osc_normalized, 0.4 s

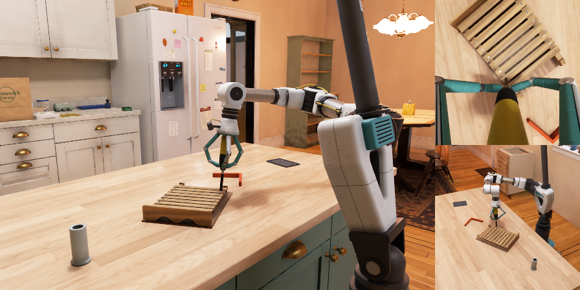R 572 -43 101, 5 15 -99, 77 -64 -6, 20, tips 0 -17 166, 13 7 166, -15 7 166. Base. Camera -217 821 446, 67 -72 -20, -73 -68 -1

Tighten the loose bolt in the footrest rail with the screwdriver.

[0.007, 0.035, -0.005, -0.154, 0.023, 0.001, 0.95, 0.000, -0.006, 0.006, 0.000, 0.000, 0.000, 0.000, 0.000, 0.000, 0.000, 0.000, 0.000]
